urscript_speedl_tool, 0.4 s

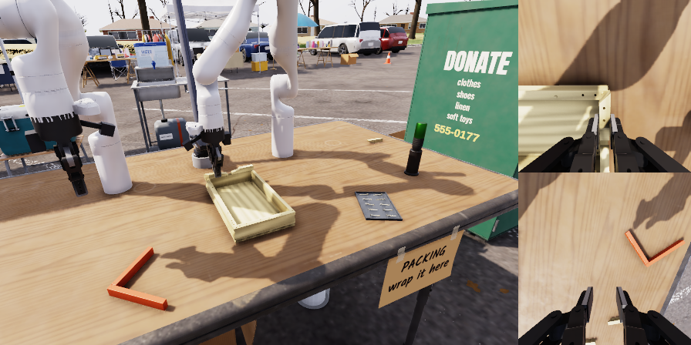R -393 259 530, 0 100 0, 60 0 -80, 33. L -156 386 850, 0 100 0, -39 0 92, 13. Camera 460, -2 43 90, 100 4 0

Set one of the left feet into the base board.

speedl(in_tool([0.000, 0.000, 0.000, 0.00, 0.00, 0.00]), a=5) # right
rq_move(157) # right
speedl(in_tool([-0.001, 0.001, 0.003, 0.01, -0.02, 0.00]), a=5) # left
rq_move(168) # left
